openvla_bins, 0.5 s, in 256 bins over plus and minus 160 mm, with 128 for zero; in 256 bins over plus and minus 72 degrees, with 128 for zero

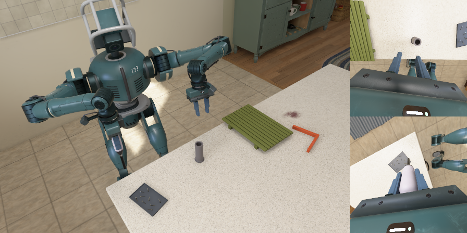R -222 101 1019, 8 77 64, -39 -56 73, 33. L 121 -22 1184, 15 85 51, -92 31 -24, 36. Base. Camera 1010, -9 -77 -64

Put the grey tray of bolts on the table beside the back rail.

128 128 128 128 128 128 0 128 128 128 128 128 128 83 128 128 122
